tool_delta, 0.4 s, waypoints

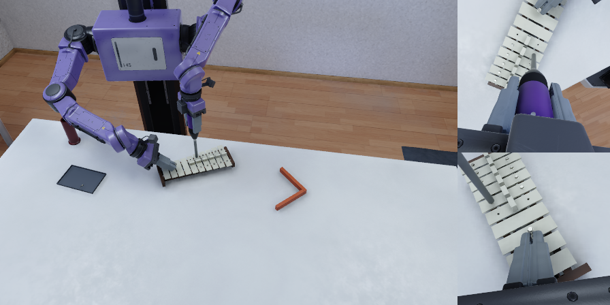R -215 992 897, 75 67 1, 2 0 -100, 2. L -130 850 956, -2 100 -2, -59 0 81, 37. Base. Camera 1040, -1 72 70, 100 1 0

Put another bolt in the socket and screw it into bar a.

R502500492500499499498 L562495451500501487490
